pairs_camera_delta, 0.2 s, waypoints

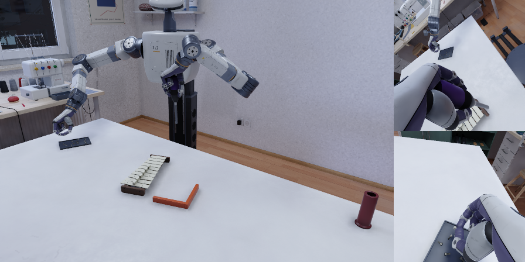R -663 26 1409, 22 97 -2, -86 19 -47, 0, tips 17 40 107, 19 52 108, 7 45 63, -10 43 56, -22 42 51. L -96 -160 1200, 3 93 35, 86 15 -49, 27, tips 16 -22 124, 25 -66 125, 6 -63 125, -10 -43 56, -22 -41 51. Base. Camera 617, 1 -93 -38

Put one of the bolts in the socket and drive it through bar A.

R: position x=+18 y=-6 z=-33 rotation rx=-6.3 ry=-4.1 rz=-6.0 thumb thumb_x=+3 thumb_y=+18 thumb_z=-12 index index_x=+5 index_y=-18 index_z=-14 middle middle_x=+0 middle_y=+0 middle_z=-1 ring ring_x=-1 ring_y=+0 ring_z=+0 little little_x=+0 little_y=+0 little_z=+0 | L: position x=-23 y=-10 z=-1 rotation rx=+0.3 ry=-4.0 rz=-0.9 grip=-15 thumb thumb_x=+2 thumb_y=-32 thumb_z=-11 index index_x=-3 index_y=+17 index_z=-6 middle middle_x=-1 middle_y=+15 middle_z=-7 ring ring_x=+0 ring_y=+0 ring_z=+0 little little_x=+1 little_y=+0 little_z=+1 | base forward=+0 left=+0 turn_left=+0.0
